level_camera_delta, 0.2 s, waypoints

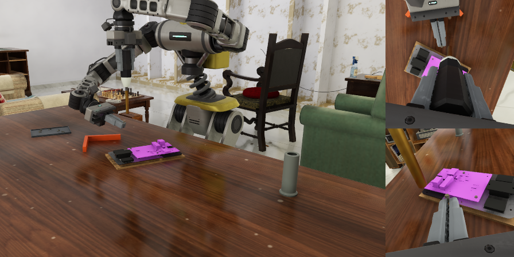R -248 348 1237, 85 32 -43, -45 0 -89, 2. L -228 147 1253, 0 100 0, 73 0 68, 34. Base. Camera 1194, 0 28 96, 100 -2 0

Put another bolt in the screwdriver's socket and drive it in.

R505495528496499491498 L497497511500500500467 B500500500
